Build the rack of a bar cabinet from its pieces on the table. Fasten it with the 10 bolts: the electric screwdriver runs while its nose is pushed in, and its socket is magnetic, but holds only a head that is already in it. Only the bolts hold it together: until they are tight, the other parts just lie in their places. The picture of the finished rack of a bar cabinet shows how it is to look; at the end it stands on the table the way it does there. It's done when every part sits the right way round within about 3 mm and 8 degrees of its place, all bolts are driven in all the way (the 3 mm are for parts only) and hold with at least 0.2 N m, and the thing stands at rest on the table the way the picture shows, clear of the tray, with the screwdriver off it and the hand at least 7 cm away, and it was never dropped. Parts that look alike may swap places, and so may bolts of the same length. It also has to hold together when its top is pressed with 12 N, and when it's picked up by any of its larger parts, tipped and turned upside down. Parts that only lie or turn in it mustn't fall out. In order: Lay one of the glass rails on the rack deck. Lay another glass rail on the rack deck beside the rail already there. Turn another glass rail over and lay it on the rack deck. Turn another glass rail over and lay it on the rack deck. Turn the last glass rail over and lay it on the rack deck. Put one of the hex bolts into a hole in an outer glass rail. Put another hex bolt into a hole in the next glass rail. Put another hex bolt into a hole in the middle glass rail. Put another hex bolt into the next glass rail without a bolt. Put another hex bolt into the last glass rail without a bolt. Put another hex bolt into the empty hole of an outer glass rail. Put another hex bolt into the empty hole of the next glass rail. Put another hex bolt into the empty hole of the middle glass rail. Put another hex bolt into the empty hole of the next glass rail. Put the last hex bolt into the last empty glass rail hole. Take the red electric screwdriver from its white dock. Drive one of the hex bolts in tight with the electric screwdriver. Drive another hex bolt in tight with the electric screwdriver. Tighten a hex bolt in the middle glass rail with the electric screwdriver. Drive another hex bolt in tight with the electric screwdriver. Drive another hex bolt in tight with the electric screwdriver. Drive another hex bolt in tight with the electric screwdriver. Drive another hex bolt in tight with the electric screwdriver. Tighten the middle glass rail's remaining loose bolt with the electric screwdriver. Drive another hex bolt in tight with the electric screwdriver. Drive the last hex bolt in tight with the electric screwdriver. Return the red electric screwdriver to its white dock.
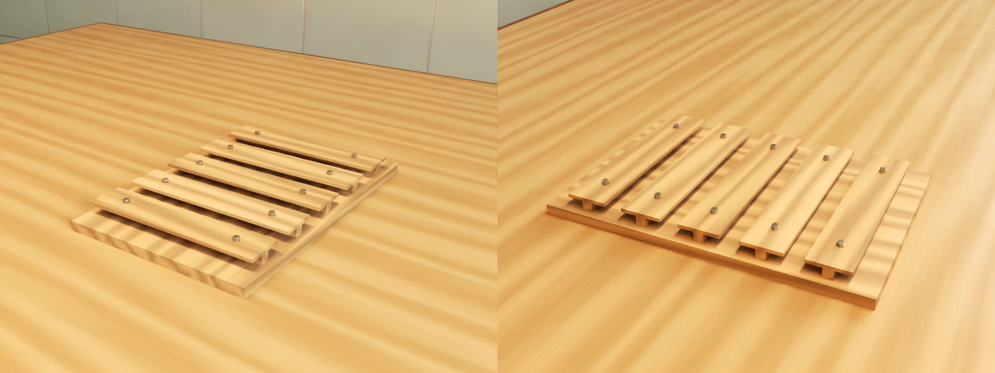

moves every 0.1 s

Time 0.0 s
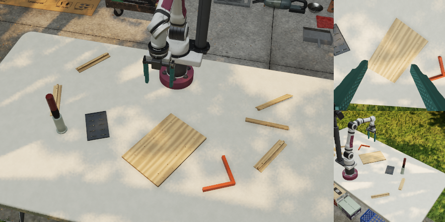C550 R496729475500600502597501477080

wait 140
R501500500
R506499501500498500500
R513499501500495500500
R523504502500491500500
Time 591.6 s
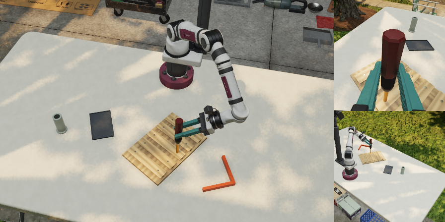C550 R512766445409541495495501600028

hold
hold
hold
R499504501
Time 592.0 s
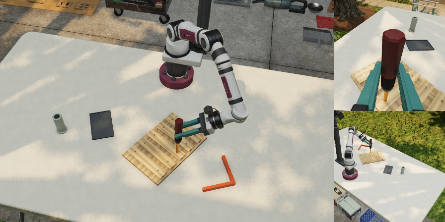C550 R512766445409541495495500600028

hold
R500503500
hold
hold
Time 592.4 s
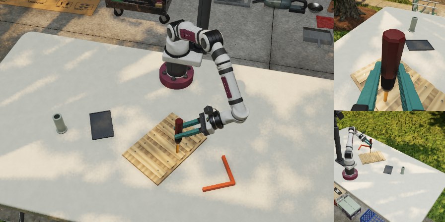C550 R512766445409541495495500600028

hold
hold
R499503500
R499504500
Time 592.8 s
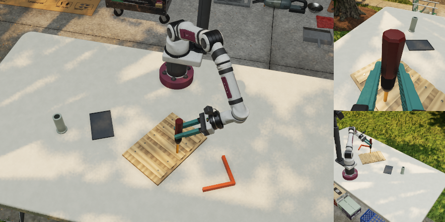C550 R512766445409541495495500600028

hold
hold
hold
hold
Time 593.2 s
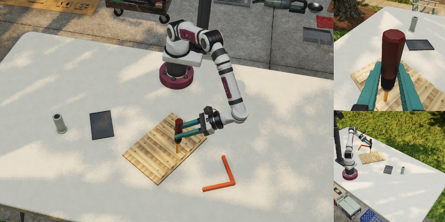C550 R512766445409541495495500600028

hold
hold
hold
hold
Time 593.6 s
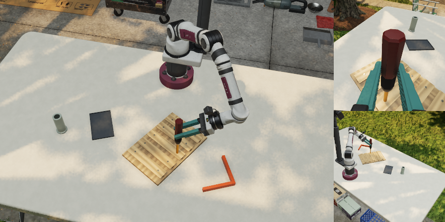C550 R512766445409541495495500600028

R499504501
hold
R500503500
hold
